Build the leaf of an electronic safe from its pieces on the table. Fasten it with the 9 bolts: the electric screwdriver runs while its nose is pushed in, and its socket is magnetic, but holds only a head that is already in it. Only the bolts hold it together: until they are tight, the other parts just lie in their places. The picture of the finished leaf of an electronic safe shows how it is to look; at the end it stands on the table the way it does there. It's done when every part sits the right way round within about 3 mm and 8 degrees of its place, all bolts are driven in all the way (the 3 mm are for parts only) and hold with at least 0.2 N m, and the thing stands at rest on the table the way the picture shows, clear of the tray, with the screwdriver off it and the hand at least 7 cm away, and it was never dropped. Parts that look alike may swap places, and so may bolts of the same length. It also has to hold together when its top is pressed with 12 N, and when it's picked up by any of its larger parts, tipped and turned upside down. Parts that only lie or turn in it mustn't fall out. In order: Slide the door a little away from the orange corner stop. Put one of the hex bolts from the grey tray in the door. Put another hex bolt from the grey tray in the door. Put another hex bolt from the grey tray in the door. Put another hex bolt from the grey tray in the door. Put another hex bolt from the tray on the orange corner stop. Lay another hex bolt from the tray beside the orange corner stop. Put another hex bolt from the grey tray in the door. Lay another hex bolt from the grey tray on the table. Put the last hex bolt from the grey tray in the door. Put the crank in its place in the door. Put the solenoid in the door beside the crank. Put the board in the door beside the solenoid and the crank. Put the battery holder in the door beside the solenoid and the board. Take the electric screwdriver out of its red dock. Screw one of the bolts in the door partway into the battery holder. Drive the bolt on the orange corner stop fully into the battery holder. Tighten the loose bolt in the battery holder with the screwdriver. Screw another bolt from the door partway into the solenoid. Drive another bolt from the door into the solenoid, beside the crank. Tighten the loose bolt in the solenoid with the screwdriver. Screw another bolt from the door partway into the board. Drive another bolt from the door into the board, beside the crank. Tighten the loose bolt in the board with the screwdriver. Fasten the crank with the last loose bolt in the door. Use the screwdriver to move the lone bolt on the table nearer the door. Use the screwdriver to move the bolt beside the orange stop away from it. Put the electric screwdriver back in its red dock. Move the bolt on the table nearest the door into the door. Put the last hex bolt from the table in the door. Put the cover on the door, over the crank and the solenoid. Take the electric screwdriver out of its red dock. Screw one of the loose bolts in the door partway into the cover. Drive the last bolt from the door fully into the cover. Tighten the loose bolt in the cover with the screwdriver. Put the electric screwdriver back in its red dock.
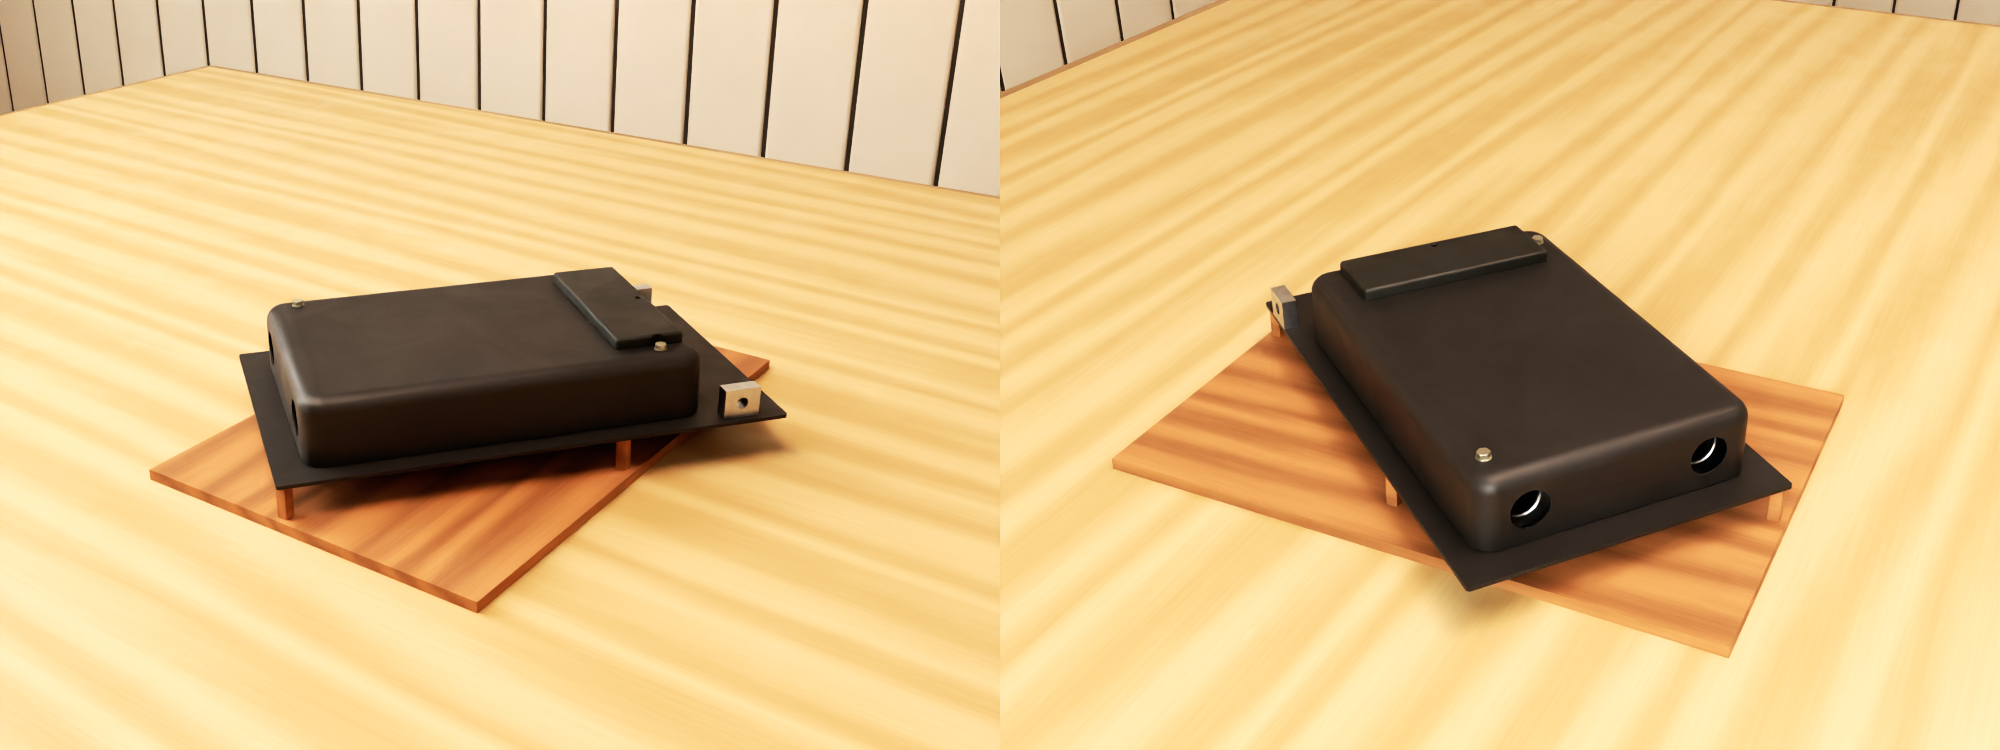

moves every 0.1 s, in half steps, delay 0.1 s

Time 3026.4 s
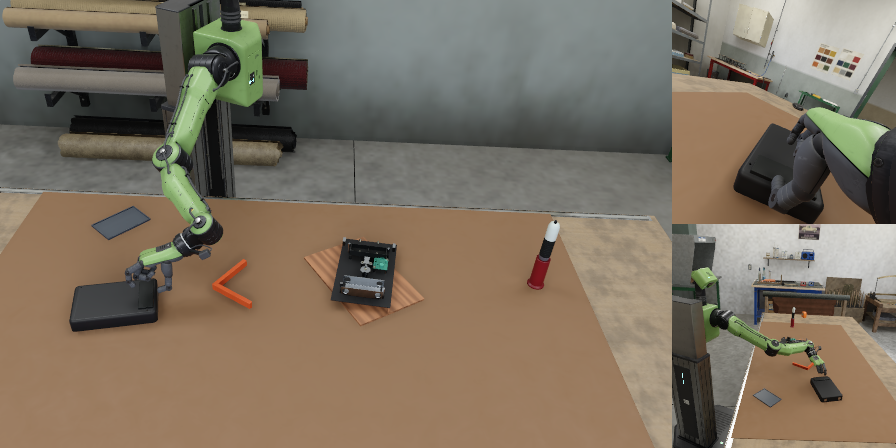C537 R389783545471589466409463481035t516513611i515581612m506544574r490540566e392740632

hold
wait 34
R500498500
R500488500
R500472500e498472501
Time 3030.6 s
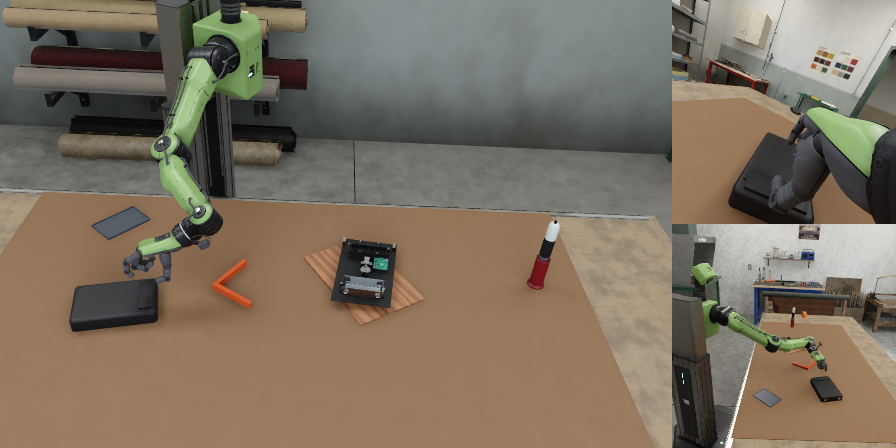C537 R389772545470589466409462481035t516513611i515581612m506544574r490540566e392730631

R501476502
hold
hold
hold
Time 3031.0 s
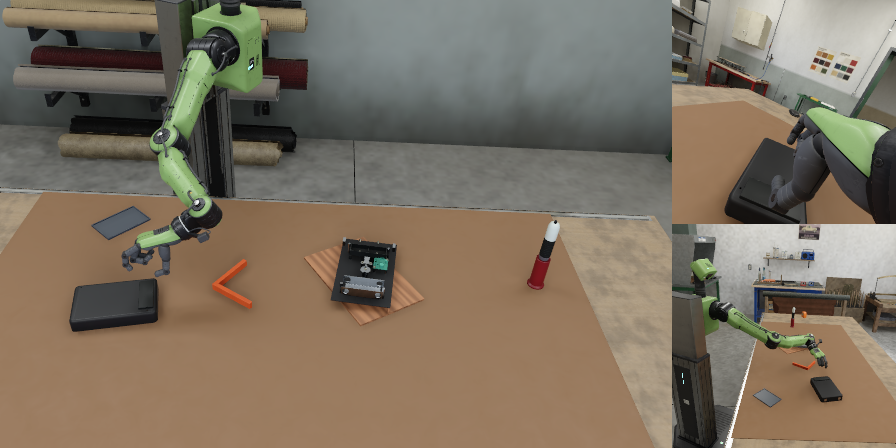C537 R389770545470589466409462481035t516513611i515581612m506544574r490540566e392727632

R500498500
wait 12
R502500499
hold
R500500500
hold
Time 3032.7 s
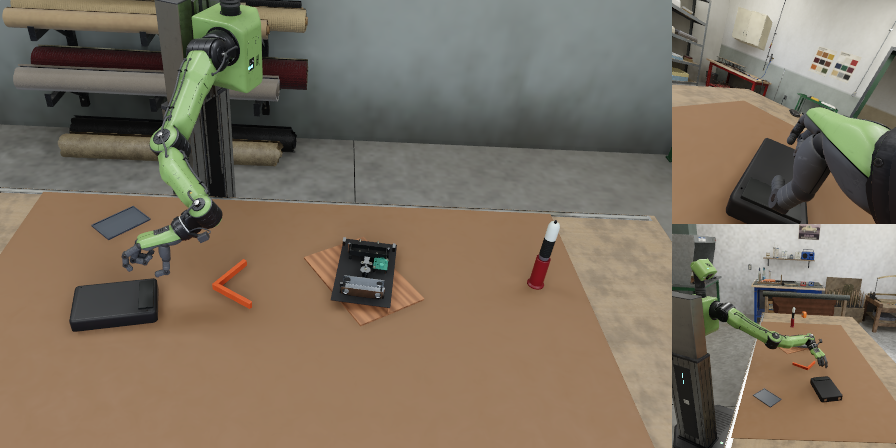C537 R389770545470589466409463481035t516513611i515581612m506544574r490540566e392727632

hold
Rt501502501i500502501
Rt506514502i502508506m500499499
Rt513538499i506518509m500498495r500499497
Rt515552489i510520507m499498493r500498496
Rt511546484i508518503r500499496
